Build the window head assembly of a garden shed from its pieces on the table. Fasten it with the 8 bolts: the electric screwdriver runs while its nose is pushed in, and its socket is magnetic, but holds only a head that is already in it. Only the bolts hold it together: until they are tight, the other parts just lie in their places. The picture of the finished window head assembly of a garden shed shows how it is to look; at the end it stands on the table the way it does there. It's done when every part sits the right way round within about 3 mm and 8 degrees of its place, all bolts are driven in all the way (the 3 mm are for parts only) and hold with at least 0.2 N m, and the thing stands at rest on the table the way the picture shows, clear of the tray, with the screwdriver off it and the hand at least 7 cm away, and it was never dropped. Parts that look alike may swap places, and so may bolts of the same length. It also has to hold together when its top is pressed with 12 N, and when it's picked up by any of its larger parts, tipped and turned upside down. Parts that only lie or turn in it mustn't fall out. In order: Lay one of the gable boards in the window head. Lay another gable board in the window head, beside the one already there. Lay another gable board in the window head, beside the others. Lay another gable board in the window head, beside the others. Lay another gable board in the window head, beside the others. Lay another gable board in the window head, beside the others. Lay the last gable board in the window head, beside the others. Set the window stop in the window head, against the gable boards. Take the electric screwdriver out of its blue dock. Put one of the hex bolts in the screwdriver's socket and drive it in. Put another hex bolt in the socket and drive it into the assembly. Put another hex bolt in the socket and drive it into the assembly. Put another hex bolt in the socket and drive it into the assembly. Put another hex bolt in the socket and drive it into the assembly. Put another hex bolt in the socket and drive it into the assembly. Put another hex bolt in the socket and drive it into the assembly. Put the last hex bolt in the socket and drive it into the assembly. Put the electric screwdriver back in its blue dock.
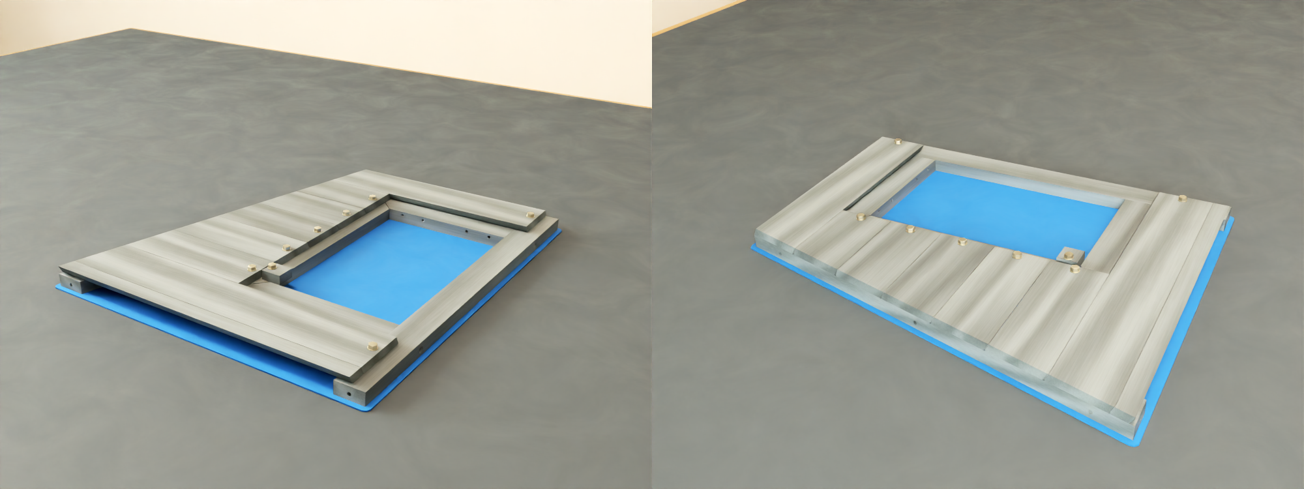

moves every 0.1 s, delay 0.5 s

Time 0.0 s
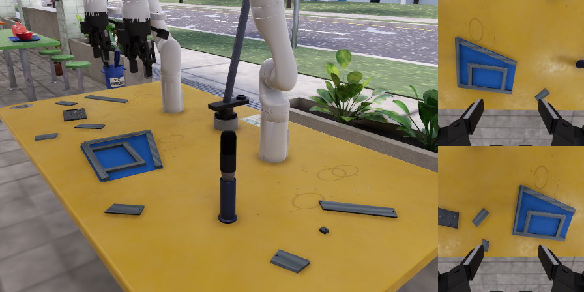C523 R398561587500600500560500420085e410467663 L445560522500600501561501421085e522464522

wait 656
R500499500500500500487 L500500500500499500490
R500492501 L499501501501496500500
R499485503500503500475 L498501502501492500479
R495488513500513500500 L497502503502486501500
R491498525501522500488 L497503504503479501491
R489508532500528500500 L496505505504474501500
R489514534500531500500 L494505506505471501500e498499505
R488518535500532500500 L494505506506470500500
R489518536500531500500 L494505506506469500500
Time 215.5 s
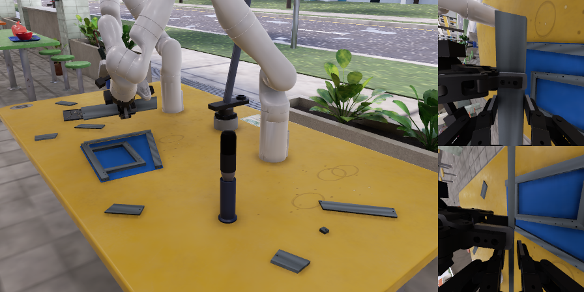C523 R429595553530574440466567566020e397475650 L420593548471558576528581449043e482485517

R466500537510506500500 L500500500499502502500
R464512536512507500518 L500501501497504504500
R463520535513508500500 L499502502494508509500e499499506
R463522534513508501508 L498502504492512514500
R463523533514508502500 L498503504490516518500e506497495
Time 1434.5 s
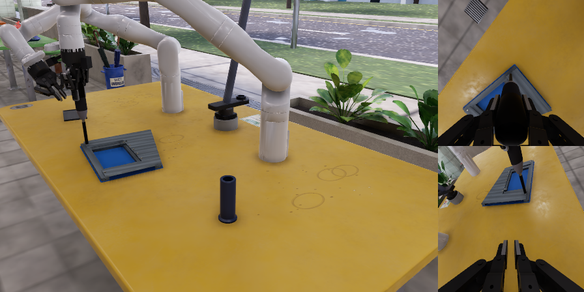C523 R348601610565567465430536439011e352521685 L384586560499600501519499598037e462503551

hold
L500505500
hold
hold
hold
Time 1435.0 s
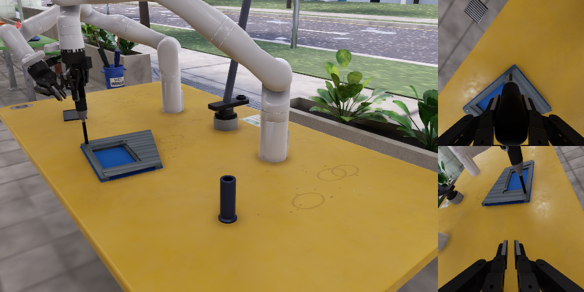C523 R348601610565567465430536439011e352521685 L384586560499600501519499598037e462503551

hold
hold
hold
L500505499
hold
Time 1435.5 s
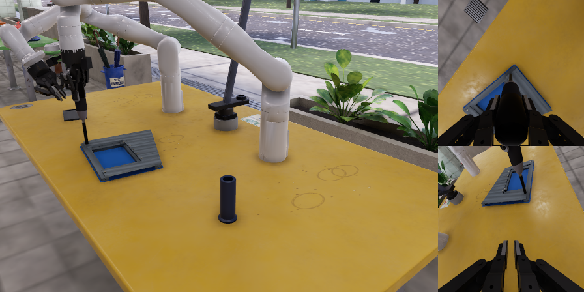C523 R348601610565567465430536439011e352521685 L384586560499600501519499598037e462503551

hold
hold
L500505500
hold
hold
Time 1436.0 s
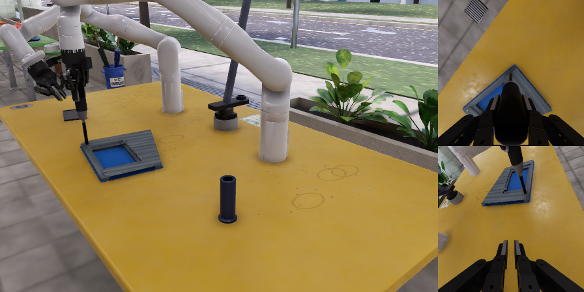C523 R348601610565567465430536439011e352521685 L384586560499600501519499598037e462503551

hold
hold
hold
hold
hold
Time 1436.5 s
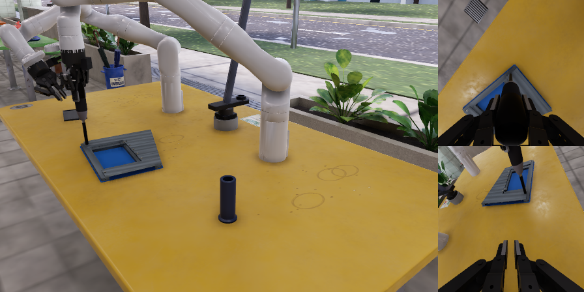C523 R348601610565567465430536439011e352521685 L384586560499600501519499598037e462503551

hold
hold
hold
hold
L500505499
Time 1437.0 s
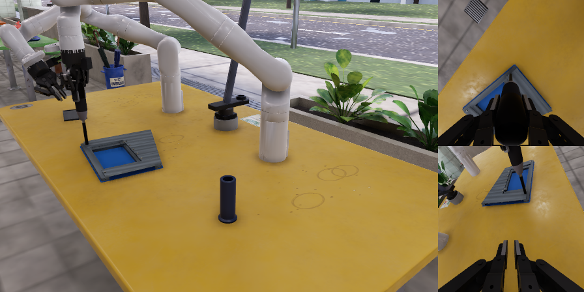C523 R348601610565567465430536439011e352521685 L384586560499600501519499598037e462503551

hold
hold
hold
hold
hold
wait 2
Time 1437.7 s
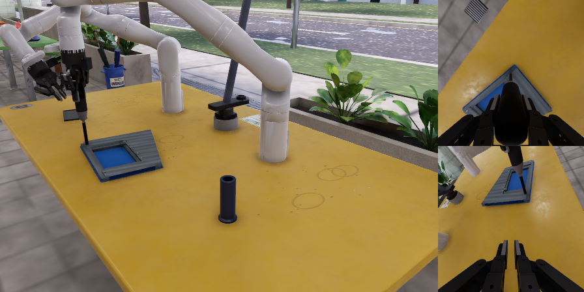C523 R348601610565567465430536439011e352521685 L384587560499600501519499598037e462503551

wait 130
L500503500
L500500500
L500498500
L500497500499499500500
L500496499499498500500
L501495499499498500500
L500494499499498500500
L500492500499498500500
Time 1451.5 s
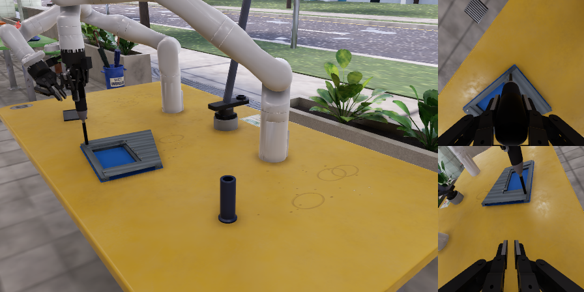C523 R348601610565567465430536439011e352521685 L384586560499600501519499598037e462503551

L500492500499498499500
L500494502
L500495501500500500500
L500492500
L500492500
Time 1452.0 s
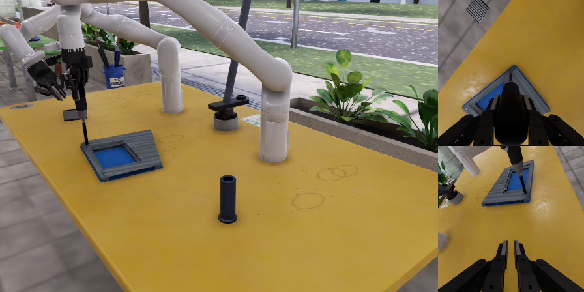C523 R348601610565567465430536439011e352521685 L384584560499600500515500599037e463502551

hold
hold
hold
hold
hold
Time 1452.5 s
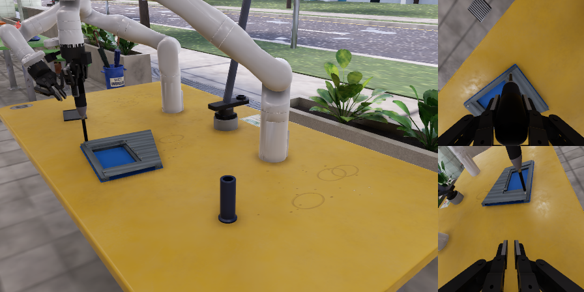C523 R348601610565567465430536439011e352521685 L384581560499600500514500599037e463502552

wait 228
L501496499
L502488498
L505481495
L516481486
L529487475
L536490468
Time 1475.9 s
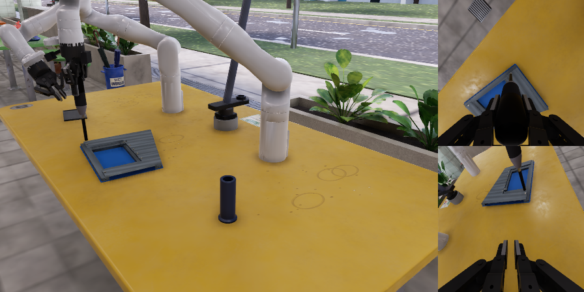C523 R348601610565567465430536439011e352521685 L384581560499600500514500599037e463502552

L539489466
L540490466
L540491464
L540490464
L540490464
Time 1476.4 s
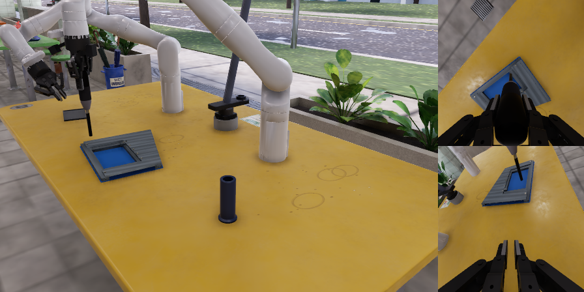C523 R348601611565567465430536439011e352521685 L394574550498600500514500599037e474489546

L540490465
L540491465
L540491466
L540490465
L540490465
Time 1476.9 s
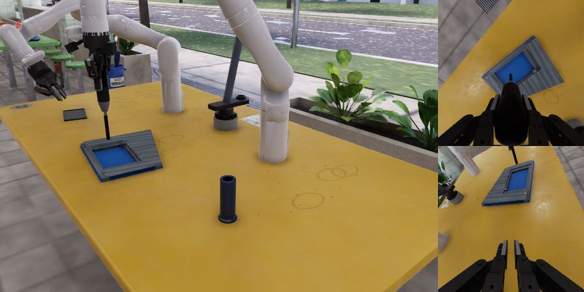C523 R348601610565567465430536439011e352521685 L416570531498600500514500599037e493474538

L540490465
L539491466
L539491466
L539491466
L540491465500499500500
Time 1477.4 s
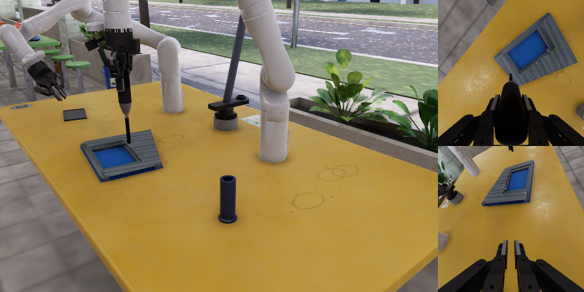C523 R348601610565567465430536439011e352521685 L437565512498600500514500599037e511466532

L540491465
L540490465
L539490465
L539491465
L538491466
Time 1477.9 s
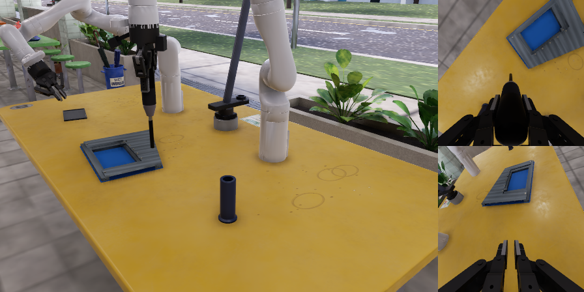C523 R348601610565567465430536439011e352521685 L458561494498600500514500599037e525462531

L538491466
L539491465
L539491465
L539491466
L537493469
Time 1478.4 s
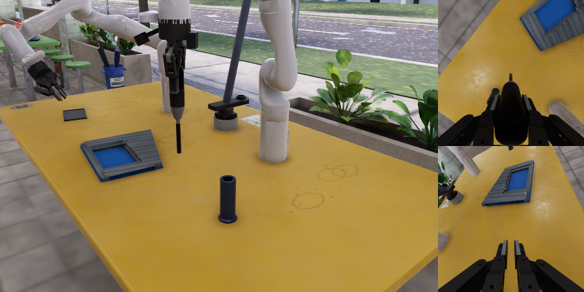C523 R348601610565567465430536439011e352521685 L479557475498600500514500599037e533461530

L531495473
L524499480
L513505488
L506509494e495501498
hold
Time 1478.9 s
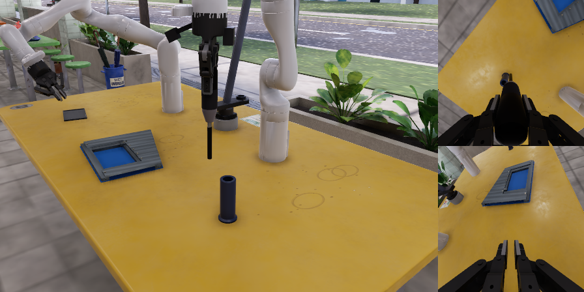C523 R348601610565567465430536439011e352521685 L499553456498600500514500599037e535461526

L500500500
hold
hold
L500499500
hold
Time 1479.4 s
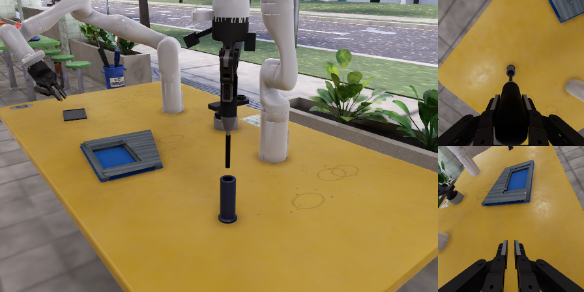C523 R348601610565567465430536439011e352521685 L506555450498600500513500599037e533462523

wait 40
L500500500
L501505501
L501511501
L501518501
L500524500
L501530501
L500533501
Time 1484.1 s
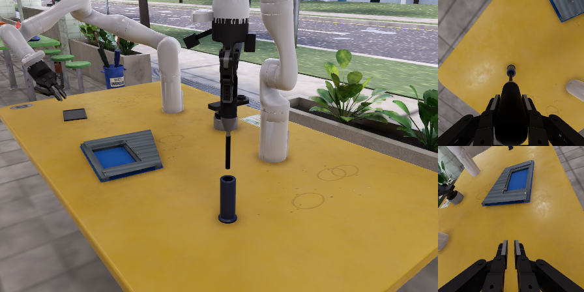C523 R348601610565567465430536439011e352521685 L506556450498600500513500599037e533462523

L500534500
L500531500
L501526500
L500521500
L500516500
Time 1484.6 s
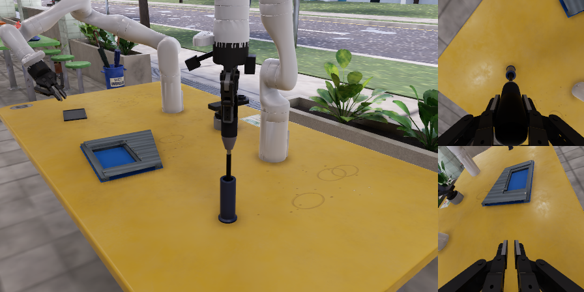C523 R348601610565567465430536439011e352521685 L507569450498600500513500599037e531462521

L500512500
L500508500
L500505500
L500504501
L500503500
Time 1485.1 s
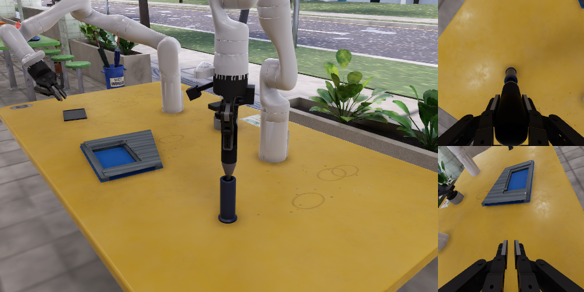C523 R348601610565567465430536439011e352521685 L507585450498600500513500599037e527464515

L500502500
hold
hold
hold
hold
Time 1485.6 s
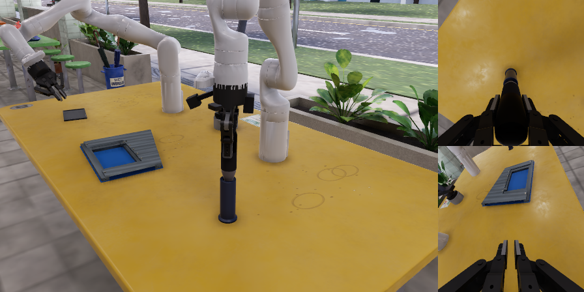C523 R348601610565567465430536439011e352521685 L506588450498600500513500599037e526465513

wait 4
L501499500500500499515
L501500500500500499509
hold
hold
L499500500500500500510
hold
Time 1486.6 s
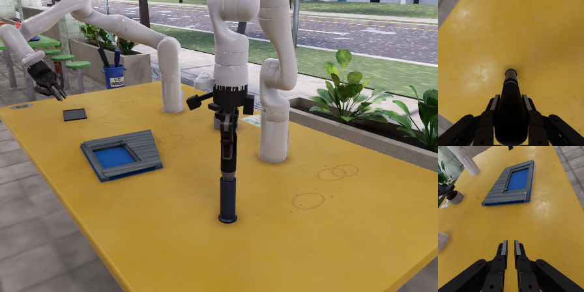C523 R348601610565567465430536439011e352521685 L506589450498600500513501599037e526465513

hold
hold
hold
L500497500
L500492500
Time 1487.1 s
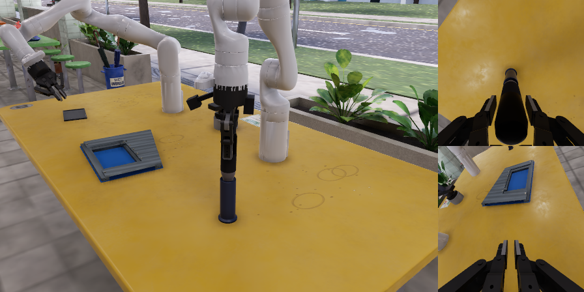C523 R348601610565567465430536439011e352521685 L507589450498600500513501599057e526465513

L500483500
L500476500
L500470500
L500467499
L500469499
L500475500
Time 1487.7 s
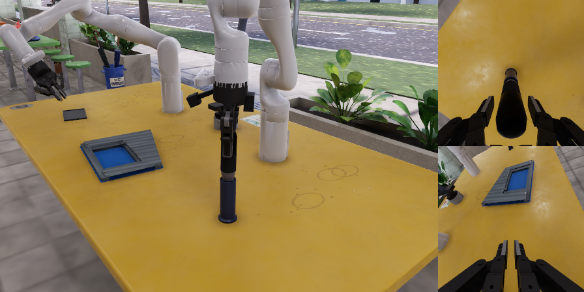C523 R348601610565567465430536439011e352521685 L507585450498600500513501599057e527464515

L500483501
L499489500
L499494500
L500498500
hold
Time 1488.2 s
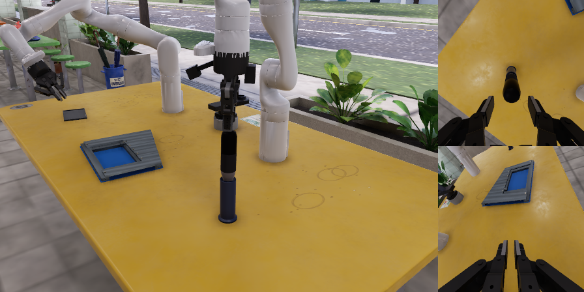C523 R348601610565567465430536439011e352521685 L507569450498600499513501599057e532462521

hold
hold
hold
hold
hold
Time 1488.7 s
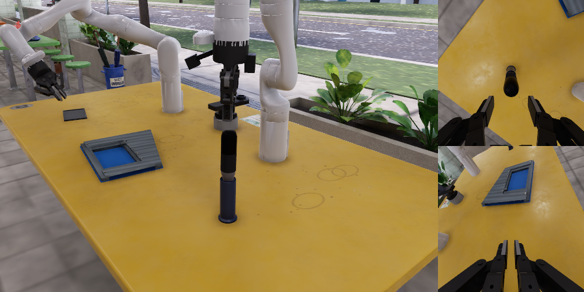C523 R348601610565567465430536439011e352521685 L506566450498600500513501599057e532462521

hold
hold
hold
hold
hold
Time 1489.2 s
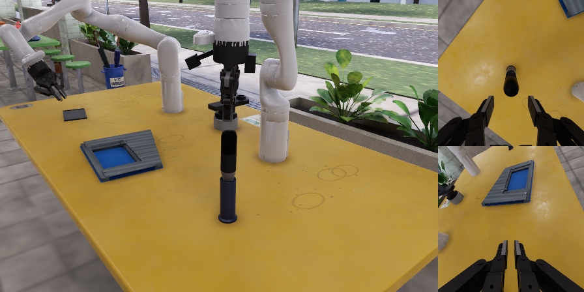C523 R348601610565567465430536439011e352521685 L507566450498600500513501599057e532462521

hold
hold
hold
hold
hold
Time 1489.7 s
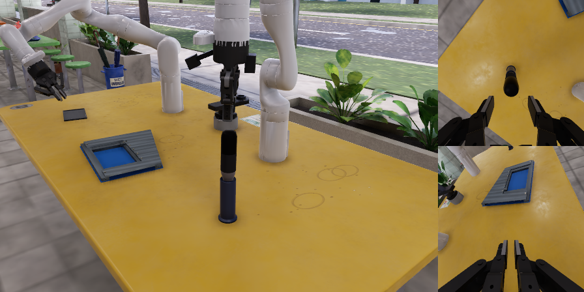C523 R348601610565567465430536439011e352521685 L507566450498600500513501599057e532462521

done
